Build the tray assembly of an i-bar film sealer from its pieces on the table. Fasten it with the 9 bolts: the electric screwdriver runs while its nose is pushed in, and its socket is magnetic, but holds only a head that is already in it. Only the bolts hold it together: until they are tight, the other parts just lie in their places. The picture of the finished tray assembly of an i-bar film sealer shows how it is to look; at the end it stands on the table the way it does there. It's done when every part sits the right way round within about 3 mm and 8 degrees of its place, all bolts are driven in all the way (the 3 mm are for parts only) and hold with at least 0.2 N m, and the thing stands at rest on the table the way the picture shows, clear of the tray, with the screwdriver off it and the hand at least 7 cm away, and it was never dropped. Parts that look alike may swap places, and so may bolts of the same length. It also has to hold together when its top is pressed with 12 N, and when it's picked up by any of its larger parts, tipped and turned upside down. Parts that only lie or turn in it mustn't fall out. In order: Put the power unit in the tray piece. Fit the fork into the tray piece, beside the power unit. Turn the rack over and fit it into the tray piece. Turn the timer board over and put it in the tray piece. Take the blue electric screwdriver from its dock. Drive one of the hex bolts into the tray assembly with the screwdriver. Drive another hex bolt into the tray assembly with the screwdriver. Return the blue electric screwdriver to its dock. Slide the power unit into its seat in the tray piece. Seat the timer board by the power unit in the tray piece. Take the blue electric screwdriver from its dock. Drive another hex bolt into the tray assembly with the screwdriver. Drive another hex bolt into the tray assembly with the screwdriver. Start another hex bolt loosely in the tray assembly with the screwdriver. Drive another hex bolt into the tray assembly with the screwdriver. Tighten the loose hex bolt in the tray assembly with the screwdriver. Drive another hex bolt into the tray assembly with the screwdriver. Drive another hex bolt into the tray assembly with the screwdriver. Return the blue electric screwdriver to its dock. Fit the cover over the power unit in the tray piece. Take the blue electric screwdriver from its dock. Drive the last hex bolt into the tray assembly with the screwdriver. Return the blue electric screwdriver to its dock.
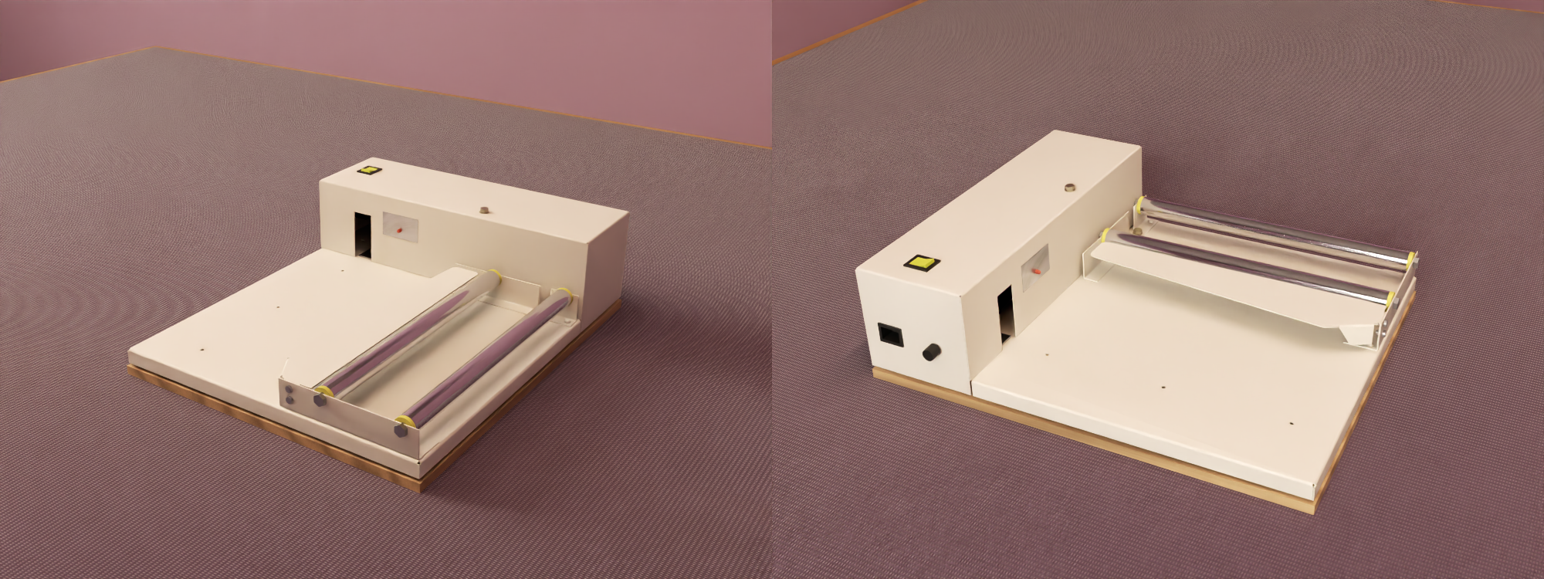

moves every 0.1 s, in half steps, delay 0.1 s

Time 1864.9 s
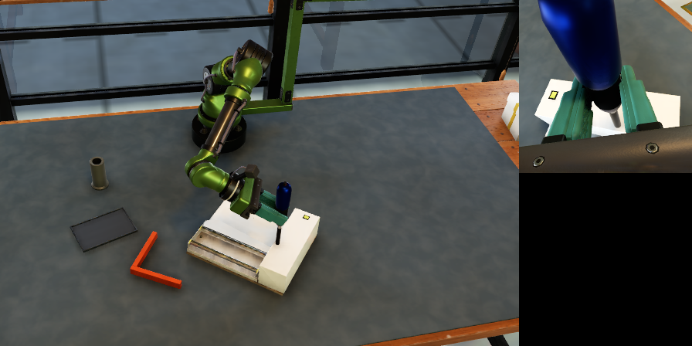C542 R537766505588546488487499401029e514704575

hold
hold
hold
hold
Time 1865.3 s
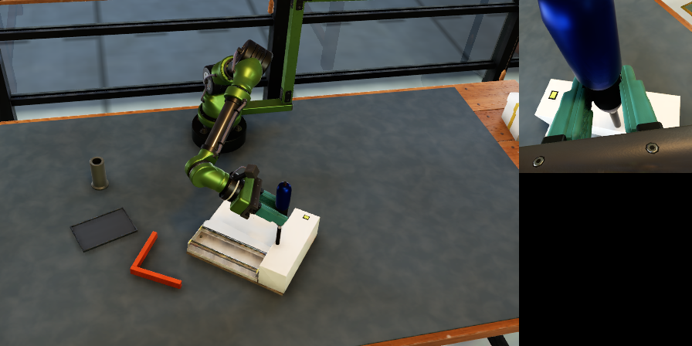C542 R537766505588546488487499401029e514704575

hold
hold
hold
hold
